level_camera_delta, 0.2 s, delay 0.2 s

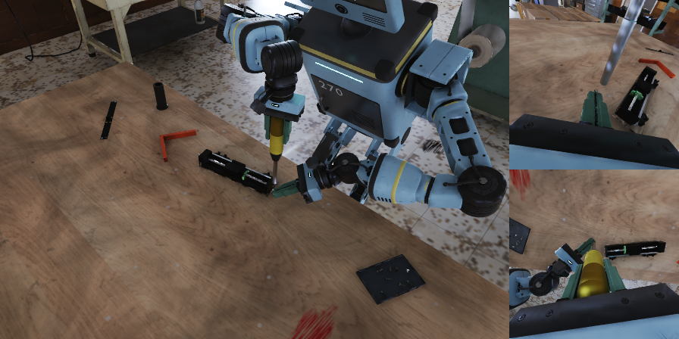R 60 590 752, 0 100 0, -91 0 41, 35. L 69 788 744, -90 44 -2, -2 0 100, 2. Base. Camera 879, 0 68 73, 100 -1 0

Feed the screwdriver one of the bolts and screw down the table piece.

R499503499500500500490 L500500499500500500498
